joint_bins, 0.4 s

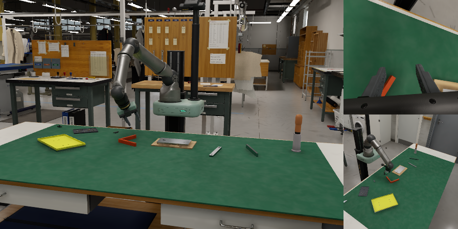R joints 38 51 28 97 -16 71 -22, 446 -116 96, -51 23 -83, -22 90 39, 53. Torso joints 534. Base. Camera 2295 562 532, -95 -23 -20, -24 97 1

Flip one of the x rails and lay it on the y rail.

132 142 109 100 132 164 155 103 128 128 128 128
